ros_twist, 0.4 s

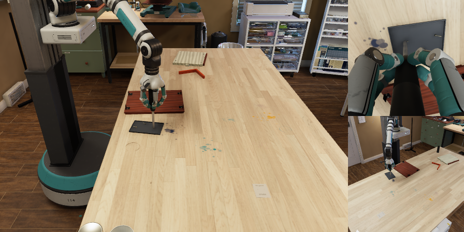R 563 -456 897, -2 0 -100, -34 94 1, 26, tips 0 -19 146, 18 -7 145, 14 16 146, -13 19 146, -20 -6 146. Base. Camera 683 -1569 1505, -2 86 -52, 100 2 0

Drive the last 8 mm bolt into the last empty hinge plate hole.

twist: {linear: {x: 0.001, y: 0.004, z: -0.003}, angular: {x: 0.00, y: 0.00, z: -0.22}}
gripper: {position: 0.012}
thumb: {thumb_x: 0.000, thumb_y: 0.000, thumb_z: 0.000}
index: {index_x: 0.000, index_y: 0.000, index_z: 0.000}
middle: {middle_x: 0.000, middle_y: 0.000, middle_z: 0.000}
ring: {ring_x: 0.000, ring_y: 0.000, ring_z: 0.000}
little: {little_x: 0.000, little_y: 0.000, little_z: 0.000}
cmd_vel: {linear: {x: 0.000, y: 0.000}, angular: {z: 0.000}}
